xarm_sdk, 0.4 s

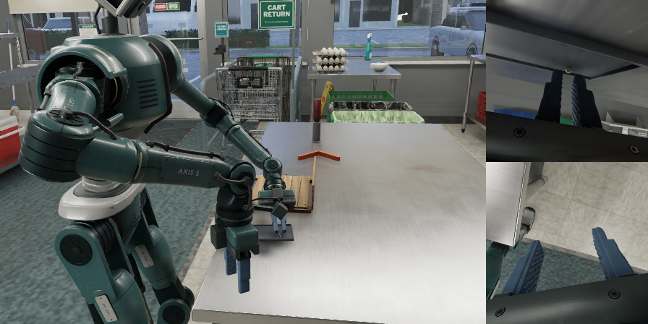R 375 -335 151, 0 0 -100, 50 -87 0, 56. L 431 126 24, 16 -78 -60, 98 20 0, 12. Base. Camera 496 -1068 631, -13 94 -32, 99 13 -2
right.set_servo_cartesian([374.6, -334.8, 151.0, -179.9, -0.2, 29.8])
right.set_gripper_position(433)
left.set_servo_cartesian([431.3, 125.9, 24.0, -179.7, 53.1, 101.9])
left.set_gripper_position(96)
base.move(0.0, 0.0, 0.0)

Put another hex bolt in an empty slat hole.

right.set_servo_cartesian([374.6, -334.7, 151.0, -180.0, -0.2, 29.8])
left.set_servo_cartesian([431.3, 124.1, 16.9, -179.7, 53.0, 102.0])
base.move(-0.1, 0.0, 0.0)
